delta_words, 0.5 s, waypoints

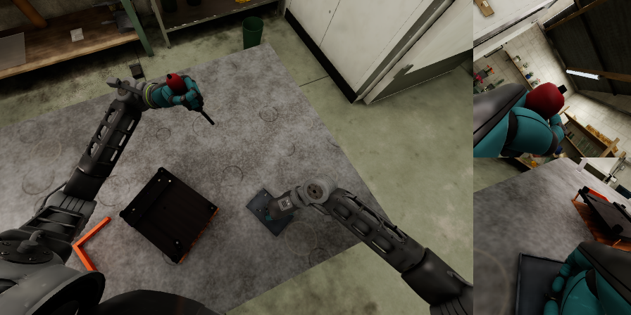R 146 739 68, 5 100 -3, -95 3 -31, 6, tips 18 32 106, 18 61 107, 6 43 74, -10 40 66. L -91 366 257, 57 -16 -81, -76 28 -59, 0, tips 35 -65 102, 20 -39 67, 6 -38 67, -10 -35 61. Base. Camera 737, 0 93 36, 100 0 0

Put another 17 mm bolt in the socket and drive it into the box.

R right 1 down 3 tipaway 0 close 6t501506498i501495498m500500497r500500497 L up 1 tipaway 0t499498499i502493489m499493492r499492494 B500500500
